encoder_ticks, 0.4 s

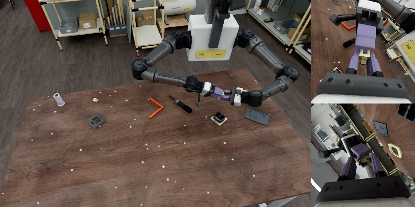R joints 84 48 -93 122 85 -11 -71, 468 -22 964, 24 94 -26, -43 -14 -89, 41. L joints 75 35 -79 96 148 -59 125, 470 6 954, -43 -86 -27, -88 32 36, 24. Torso joints 211. Base. Camera 1288 -386 1824, -66 -1 -75, 1 100 -2
2999,2589,991,3439,3021,1920,1239,41,2896,2443,1146,3143,3728,1381,3472,24,211,0,0,2048

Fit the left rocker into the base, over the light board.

2992,2579,997,3434,2986,1917,1271,41,2896,2444,1146,3143,3728,1381,3472,0,212,0,0,2048
